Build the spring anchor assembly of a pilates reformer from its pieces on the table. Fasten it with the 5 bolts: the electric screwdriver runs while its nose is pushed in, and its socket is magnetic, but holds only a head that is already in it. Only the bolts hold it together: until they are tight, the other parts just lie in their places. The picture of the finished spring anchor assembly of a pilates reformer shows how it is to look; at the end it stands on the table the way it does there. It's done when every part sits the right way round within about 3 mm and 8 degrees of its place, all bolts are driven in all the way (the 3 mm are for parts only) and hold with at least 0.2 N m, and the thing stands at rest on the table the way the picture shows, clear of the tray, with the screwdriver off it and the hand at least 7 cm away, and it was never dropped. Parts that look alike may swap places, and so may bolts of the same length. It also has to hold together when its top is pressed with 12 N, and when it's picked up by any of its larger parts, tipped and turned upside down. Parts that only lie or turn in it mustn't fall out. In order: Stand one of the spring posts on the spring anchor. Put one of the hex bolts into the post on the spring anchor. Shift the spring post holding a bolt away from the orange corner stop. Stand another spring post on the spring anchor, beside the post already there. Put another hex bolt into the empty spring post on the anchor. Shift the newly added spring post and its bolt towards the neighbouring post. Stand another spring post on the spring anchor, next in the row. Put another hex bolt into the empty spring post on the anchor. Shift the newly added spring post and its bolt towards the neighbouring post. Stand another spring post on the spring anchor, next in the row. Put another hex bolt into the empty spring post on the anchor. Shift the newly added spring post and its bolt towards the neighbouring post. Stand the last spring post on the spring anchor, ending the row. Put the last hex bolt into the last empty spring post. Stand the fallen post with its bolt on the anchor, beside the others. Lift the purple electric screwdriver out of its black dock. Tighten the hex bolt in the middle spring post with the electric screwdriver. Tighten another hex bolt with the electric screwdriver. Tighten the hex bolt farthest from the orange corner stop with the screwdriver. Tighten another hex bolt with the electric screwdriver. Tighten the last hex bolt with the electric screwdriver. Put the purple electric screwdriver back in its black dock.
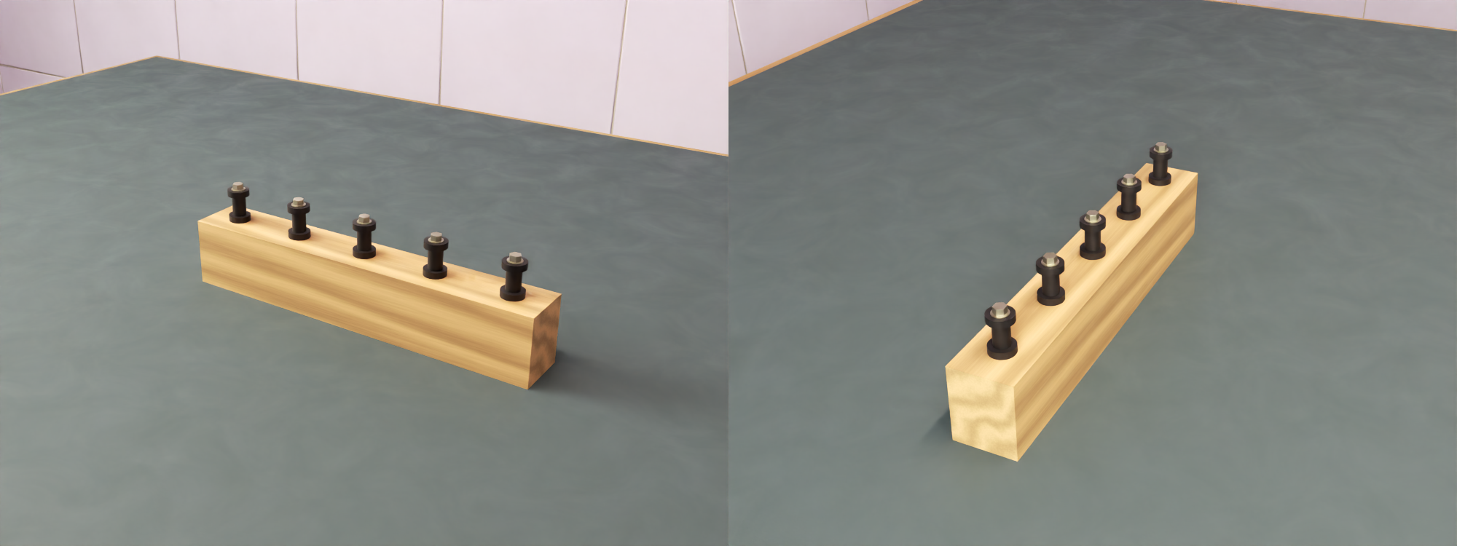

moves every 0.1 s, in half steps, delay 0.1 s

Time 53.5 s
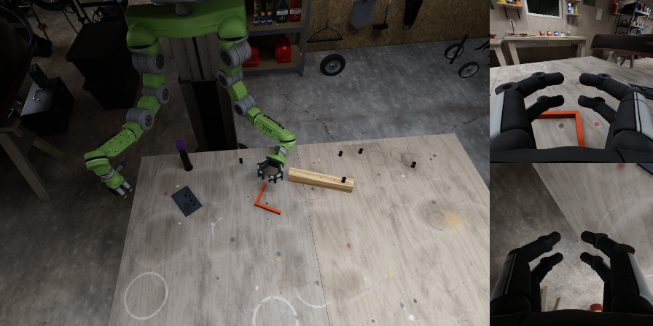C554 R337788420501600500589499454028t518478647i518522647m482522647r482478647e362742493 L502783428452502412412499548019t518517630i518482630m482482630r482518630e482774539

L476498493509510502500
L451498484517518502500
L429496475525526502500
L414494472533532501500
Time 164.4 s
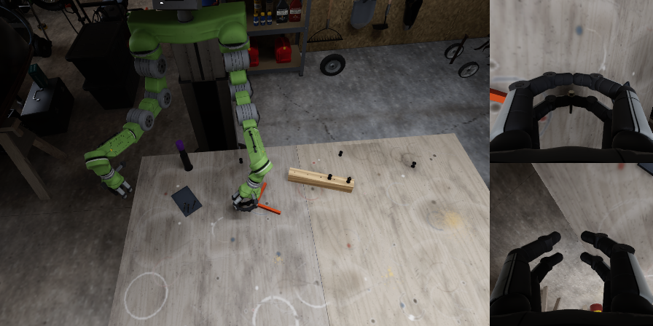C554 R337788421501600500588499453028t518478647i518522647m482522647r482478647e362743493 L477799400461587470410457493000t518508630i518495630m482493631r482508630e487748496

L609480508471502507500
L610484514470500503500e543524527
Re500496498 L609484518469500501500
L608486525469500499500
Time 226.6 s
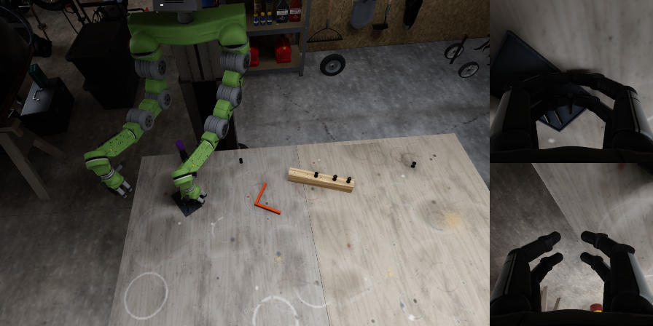C554 R337788421501600500588499453028t518478647i518522647m482522647r482478647e362743493 L419821425503600507597499476002t518509630i518491631m482490631r482510631e450759489

Lt500497500i500505500m500505500r500495499
Lt500499500i500501500m500501500r500499499
Lt500500498i500503497m500503497r500496497
Lt500499498i500505496m500505496r500494496
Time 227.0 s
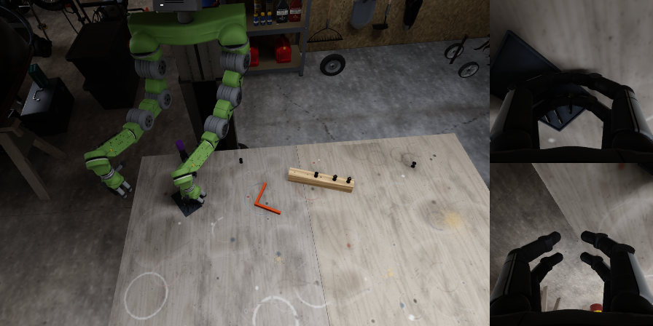C554 R337788421501600500588499453028t518478647i518522647m482522647r482478647e362743493 L419821425503600507597499476000t518507631i518493631m482492631r482508631e450759489

Lt500498498
Li500504498
hold
hold
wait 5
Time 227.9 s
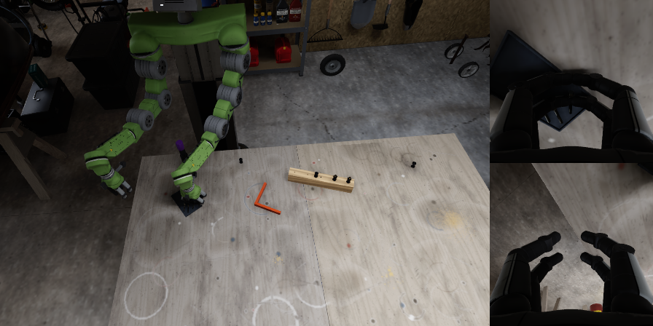C554 R337788421501600500588499453028t518478647i518522647m482522647r482478647e362743493 L419821425503600507597499476000t518507630i518495630m482492630r482507630e450759489

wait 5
L500496502
L502488502
L502476502
L503462503
L505454503500498500500
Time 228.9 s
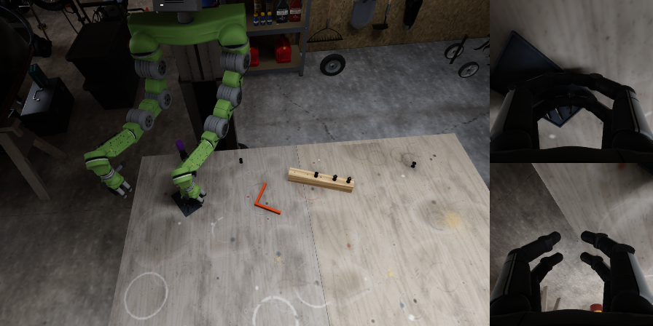C554 R337788421501600500588499453028t518478647i518522647m482522647r482478647e362743493 L419818425503600507597499476000t518507630i518495630m482492630r482507630e450758489

L515446503504492499500
L530446504508480500500
L555456506514464499500
L576468509520450499500
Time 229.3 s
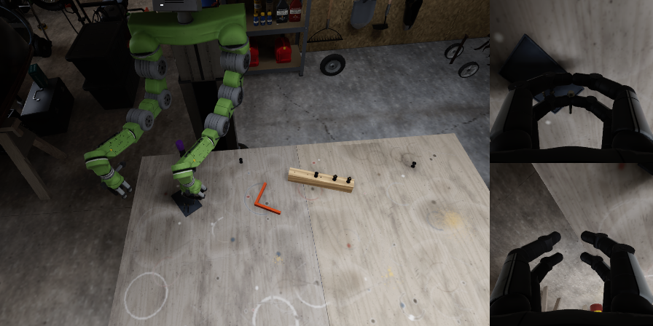C554 R337788421501600500588499453028t518478647i518522647m482522647r482478647e362743493 L423807425502599510599500485000t518507630i518495630m482492630r482507630e451755488

L592472508525440501500
L598474508527436502500e559440478
L600472508528434506500
L601472510525434509500
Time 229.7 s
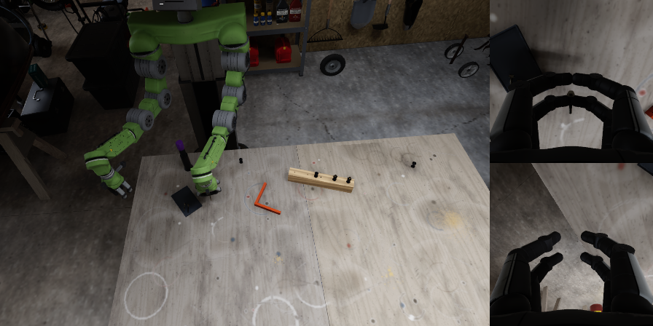C554 R337787421501600500588499453028t518478647i518522647m482522647r482478647e362743493 L440802428493596526596499527000t518507630i518495630m482492630r482507630e461746486

L603478511523434511500e574474493
Re499508494 L601478510522434514500e575486497
L599480510520436516500e577498503
L599480510519436518500e576502511
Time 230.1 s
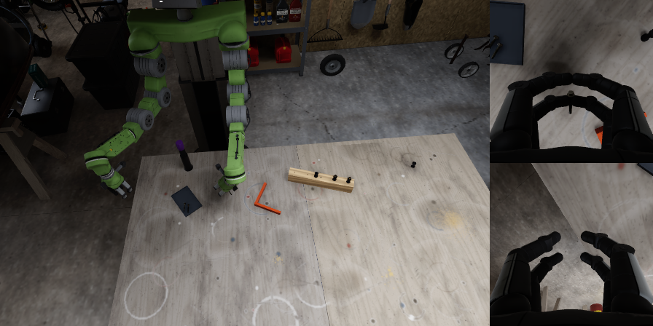C554 R337788421501600500588499453028t518478647i518522647m482522647r482478647e362742493 L459797430471590532573500568000t518507630i518495630m482492630r482507630e475739485

L599476510517436521500e576504520
L600474514514434524500
L600476516510434524500e569512540
L600474516508434525500
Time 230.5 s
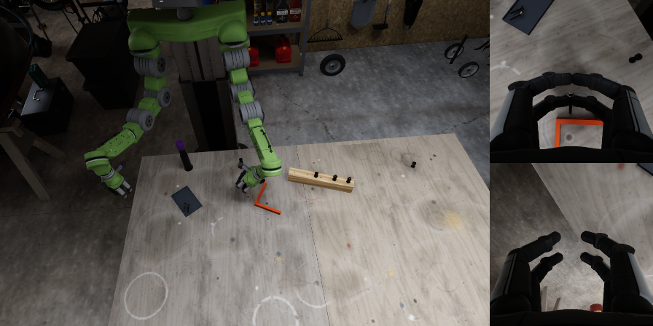C554 R337788421501600500588499453028t518478647i518522647m482522647r482478647e362743493 L478792432444581521535499594000t518507630i518495630m482492630r482507630e491740490

L600476516506436525500e558518548
L600476514501436524500
L600478516498436525500
L600478516496436526500
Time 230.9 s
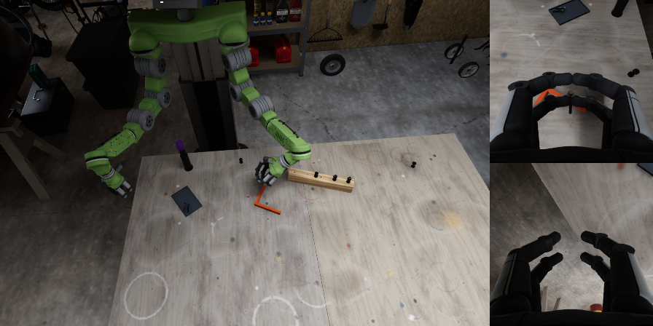C554 R337788421501600500588499453028t518478647i518522647m482522647r482478647e362743493 L498787434428569492489499599000t518507630i518495630m482492630r482507630e503743501

L599484521493436524500
L602488524490438521500
L602492526488440519500
L602492526486442518500
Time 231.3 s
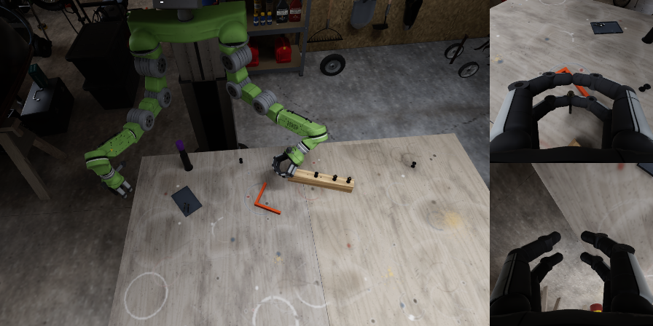C554 R337787421501600500588499453028t518478647i518522647m482522647r482478647e362743493 L518783436429555456447499585000t518507630i518495630m482492630r482507630e508748515

L602496526483444516500
L604498526483444514500
L602498526482444512500
L598498523482444510500
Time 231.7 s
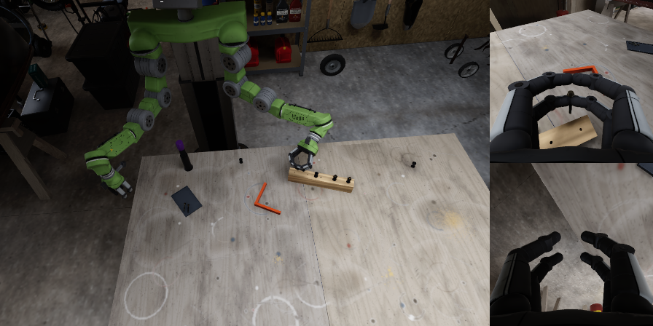C554 R337787421501600500588499453028t518478647i518522647m482522647r482478647e362743493 L540782440448541425418499557000t518507630i518495630m482492630r482507630e509754525

L586500519481448508500
L573508514483456506500
L545520510490472502500
L521526503494486499500
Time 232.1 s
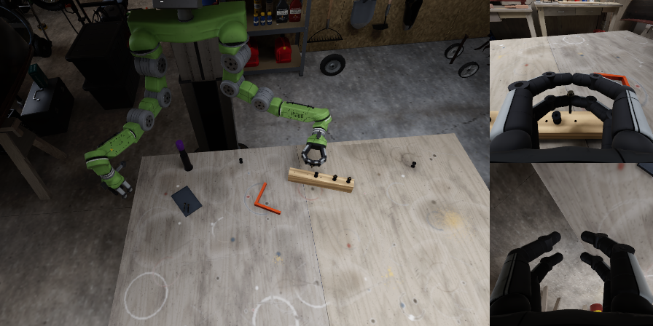C554 R337787421500600500588499453028t518478647i518522647m482522647r482478647e362743493 L558783443474529408404498527000t518507630i518495630m482492630r482507630e506759532

L506518501498494498500
L500506500
hold
hold
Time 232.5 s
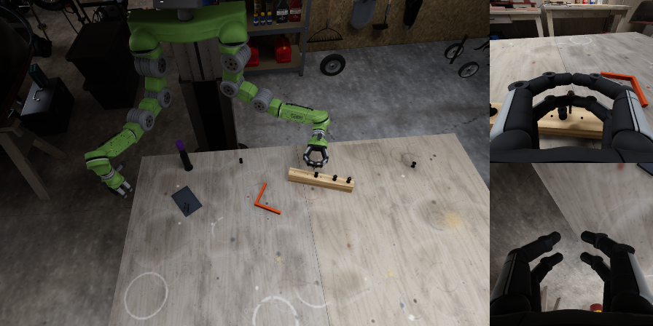C554 R338787421500600500588499453028t518478647i518522647m482522647r482478647e362743493 L560786442477528407403499523000t518507630i518495630m482492630r482507630e506761533

hold
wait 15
L505498497
L512500491
L516502488
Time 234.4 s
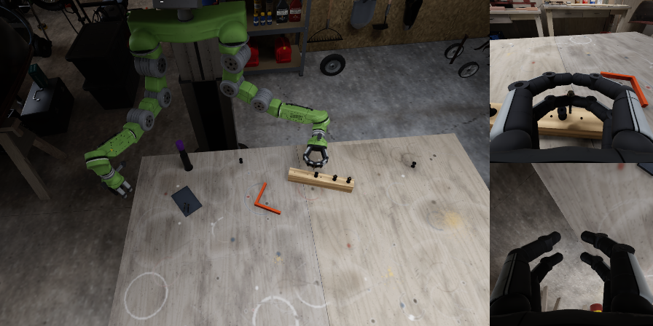C554 R337788421500600500588499453028t518478647i518522647m482522647r482478647e362743493 L560786442477528407403499523000t518507630i518495630m482492630r482507630e506761532

L514506491
L509506494
L501506496
hold
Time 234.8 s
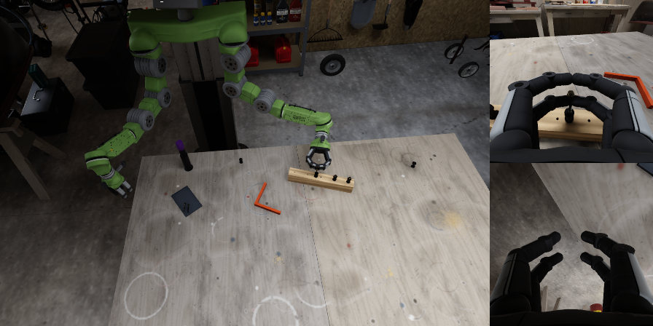C554 R338787421500600500588499453028t518478647i518522647m482522647r482478647e362743493 L563787440477528407403499524000t518507630i518495630m482492630r482507630e509761531

hold
hold
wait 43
L500502500
L502504500
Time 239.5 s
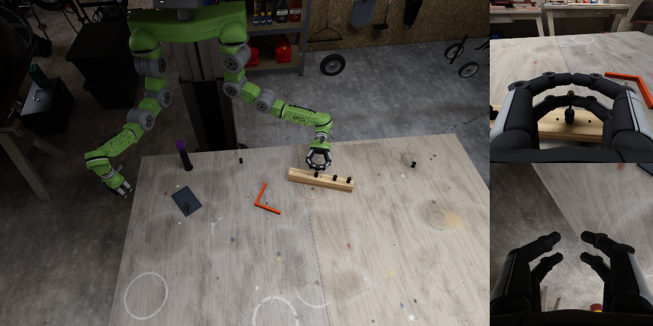C554 R337787421500600500588499453028t518478647i518522647m482522647r482478647e362743493 L562787439477528407403499523000t518507630i518495630m482492630r482507630e509761530

L500506498
L500504498
L498504498
L498502500
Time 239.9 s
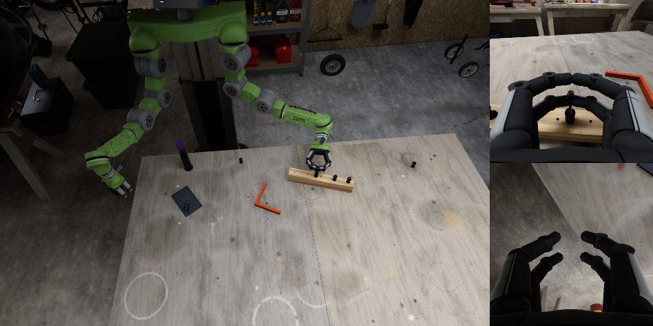C554 R338787421500600500588499453028t518478647i518522647m482522647r482478647e362743493 L563789439477528407403499523000t518507630i518495630m482492630r482507630e510761530

L498504500
hold
L500502500
L498502502
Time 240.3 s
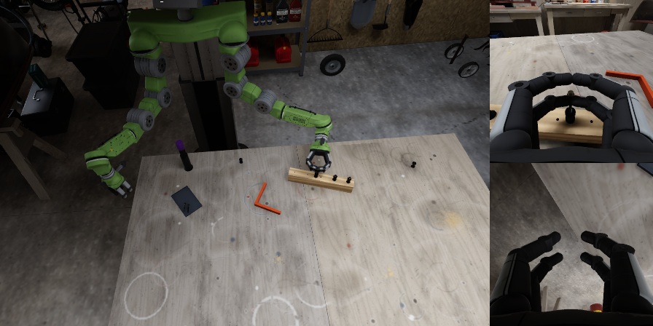C554 R337787421500600500588499453028t518478647i518522647m482522647r482478647e362743493 L563790438477528407403499523000t518507630i518495630m482492630r482507630e510761530

L498502502
hold
hold
hold
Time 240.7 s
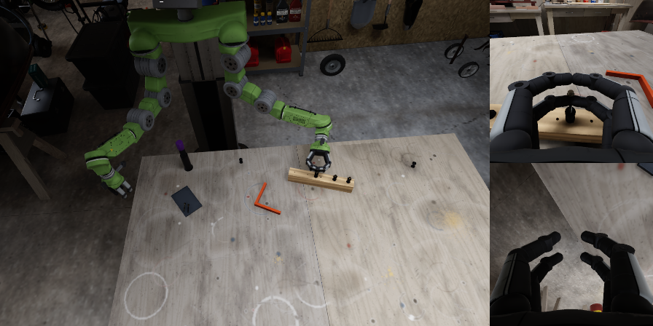C554 R337788421500600500588499453028t518478647i518522647m482522647r482478647e362743493 L563790438477528407403499523000t518507630i518495630m482492630r482507630e510761530

hold
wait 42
L498500502496500501500
L499502506488500503500
L502504510480500504500
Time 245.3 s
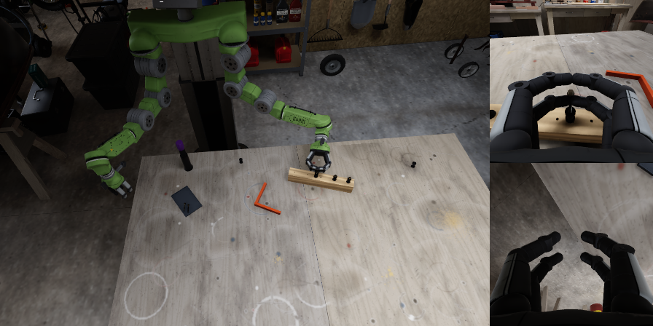C554 R337787421500600500588499453028t518478647i518522647m482522647r482478647e362743493 L562790438477527406403499523000t518507630i518495630m482492630r482507630e510762530

L503504512479500505500
L503502512477500505500
L503500512477500505500
L500506510479500505500
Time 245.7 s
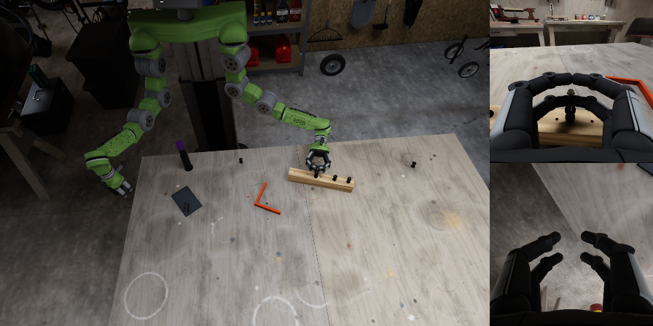C554 R338787421500600500588499453028t518478647i518522647m482522647r482478647e362743493 L563790440476513404403499524000t518507630i518495630m482492630r482507630e511764531

L502510510484500504500
L500514508490500502500
L499512504
L498508500
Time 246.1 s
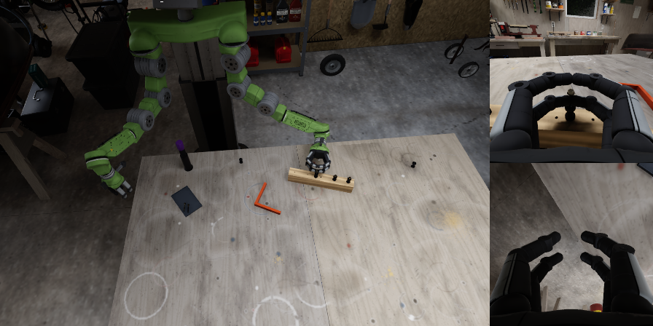C554 R337787421500600500588499453028t518478647i518522647m482522647r482478647e362743493 L563792442476501403403499524000t518507630i518495630m482492630r482507630e513766530

hold
Lt500499499i500502498m500504497r500496497
Lt500504500i500496500m500498499r500502499
Lt500510502i500489501m500492500r500510500
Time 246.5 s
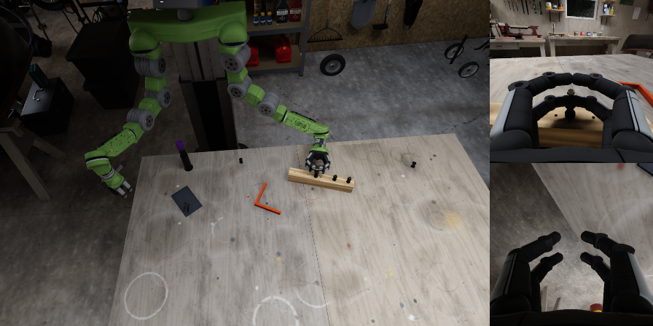C554 R337787421500600500588499453028t518478647i518522647m482522647r482478647e362743493 L563794442476501403403499524000t518507630i518494630m482492630r482507630e514766530

Lt500512501i500487501m500489501r500512501
hold
hold
Lt500501500
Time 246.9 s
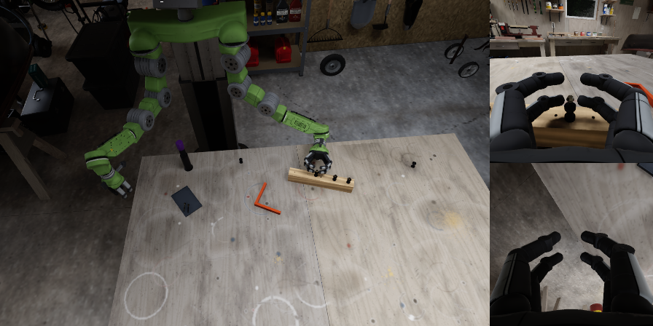C554 R337787421500600500588499453028t518478647i518522647m482522647r482478647e362743493 L563794442476501403403499524021t518519631i518482630m482482631r482518631e514766530

hold
hold
hold
L498502500
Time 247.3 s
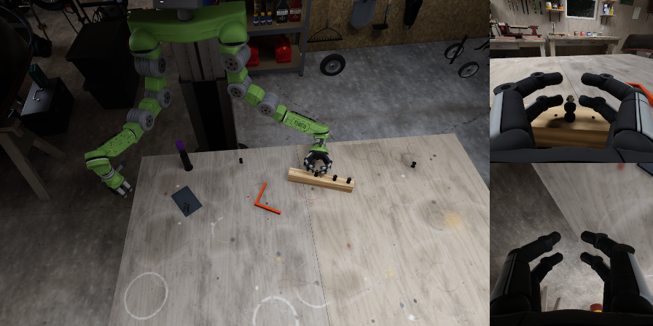C554 R337787421500600500588499453028t518478647i518522647m482522647r482478647e362743493 L563794442476501403403499524023t518520631i518481631m482481631r482519631e513766530

L498508500
L497516497
L499522494502500500500
L499522494
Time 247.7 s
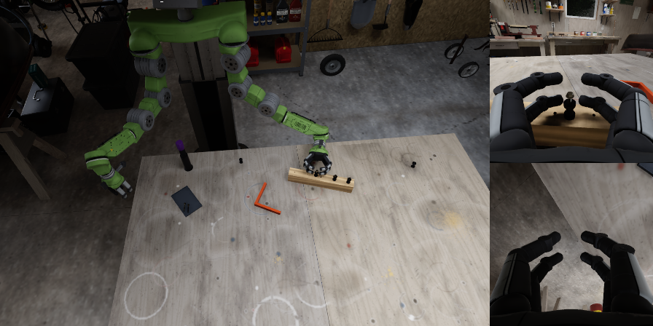C554 R337787421500600500588499453028t518478647i518522647m482522647r482478647e362743493 L563796441476501403403499524023t518520631i518481631m482481631r482519631e514767530

L499516496
L498510498
hold
hold
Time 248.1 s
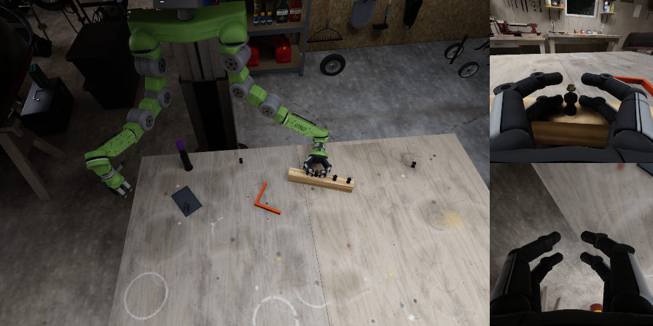C554 R338787421500600500588499453028t518478647i518522647m482522647r482478647e362743493 L563800440476502403403499524023t518520631i518481631m482481631r482519631e515767529

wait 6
L501498504
L502496510
L503494514
hold
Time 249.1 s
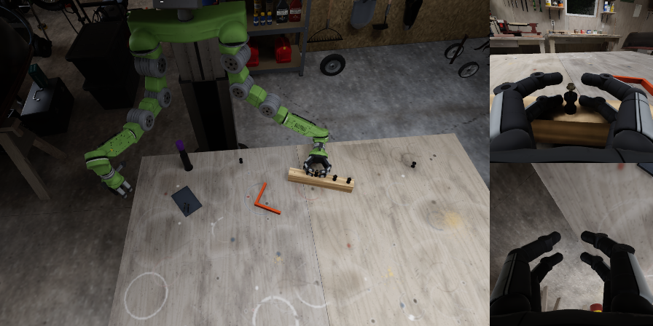C554 R337787421500600500588499453028t518478647i518522647m482522647r482478647e362743493 L563800441476502403403499524023t518520631i518481631m482481631r482519631e515767529

hold
L500498502t500498500m500501500r500499500
Lt500494500i500505500m500505500r500494500
Lt500494500
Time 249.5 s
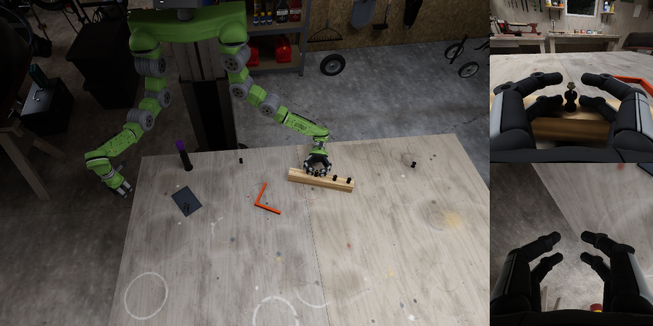C554 R337787421500600500588499453028t518478647i518522647m482522647r482478647e362743493 L563799442476502403403499524022t518519631i518481631m482481631r482519631e515767529

Li500505500m500505500r500494500
Lt500497500i500505500m500505500
hold
Lt500501499i500501499m500502498r500498498
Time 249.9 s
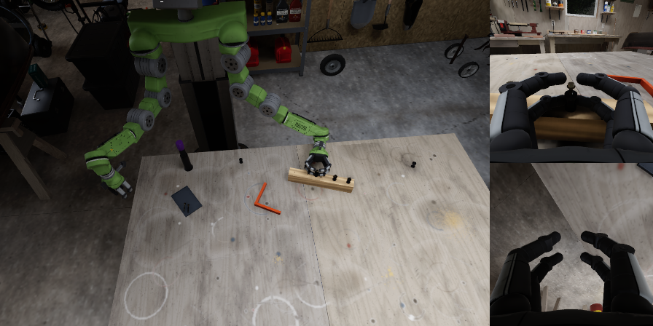C554 R338787421500600500588499453028t518478647i518522647m482522647r482478647e362743493 L563799442476502403403499524011t518513631i518486631m482486631r482513631e516767529

Li500500499r500497498
hold
hold
hold
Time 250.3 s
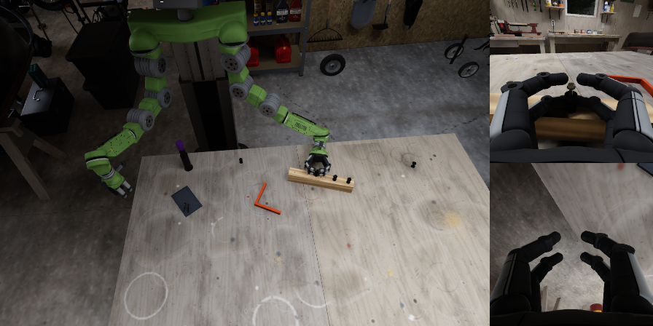C554 R337787421500600500588499453028t518478647i518522647m482522647r482478647e362743493 L563799442476502403403499524010t518514630i518488630m482487630r482512630e516767529

L498494502
L500490502m500502500
L500484502
L500480502
